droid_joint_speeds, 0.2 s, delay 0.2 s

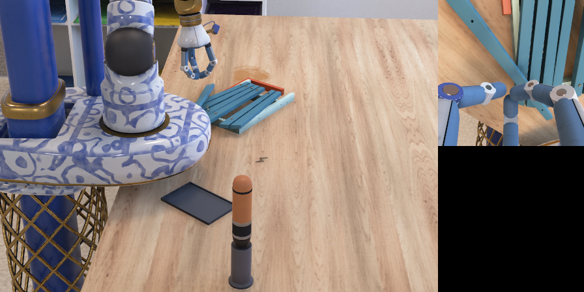R joints -94 35 -17 110 1 42 147, 169 398 93, 14 -13 -98, 35 -92 17, 4, tips 0 -15 138, 7 4 136, -6 3 136. Torso joints 522. Base. Camera 354 -1466 903, -6 87 -48, 100 7 0

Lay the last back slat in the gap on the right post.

[-0.03, 0.41, 0.02, -0.74, -0.09, 0.45, -0.05, 0.64, 0.000, 0.007, -0.005, 0.000, 0.000, 0.000, 0.000, 0.000, 0.000, 0.000, 0.000, 0.000, 0.00]
